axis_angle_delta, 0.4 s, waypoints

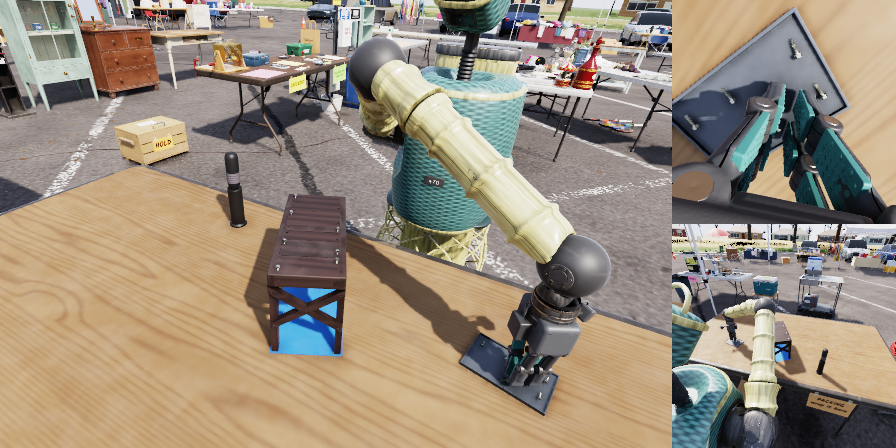R 733 297 34, -1 3 -100, 91 42 0, 11. Base. Camera 1244 162 564, -77 -36 -53, -45 89 5

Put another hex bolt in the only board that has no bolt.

position: 0.0 -0.1 -1.0
base: 0.0 0.0 0.0
